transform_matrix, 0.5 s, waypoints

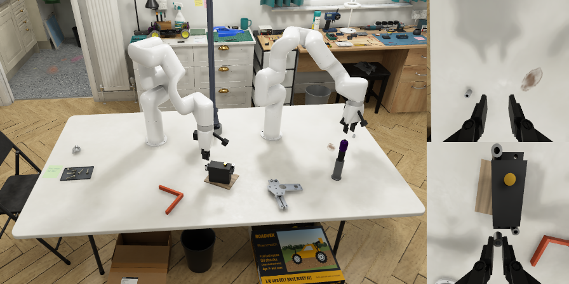R 395 -58 902, 0 -1 -100, 95 -31 0, 14. L 180 721 867, 0 0 -100, 27 -96 0, 35. Camera 1769 -90 1938, -82 4 -58, 6 100 -2
right matrix: 0.306 0.952 -0.004 0.395 0.952 -0.306 -0.006 -0.058 -0.006 -0.002 -1.000 0.902; gripper: 0.014
left matrix: 0.962 0.274 0.003 0.180 0.274 -0.962 -0.001 0.721 0.003 0.002 -1.000 0.867; gripper: 0.035

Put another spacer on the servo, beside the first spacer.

right matrix: 0.306 0.952 -0.004 0.395 0.952 -0.306 -0.006 -0.058 -0.007 -0.002 -1.000 0.902; gripper: 0.006
left matrix: 0.744 0.668 0.000 0.116 0.668 -0.744 0.000 0.782 0.000 0.000 -1.000 0.835
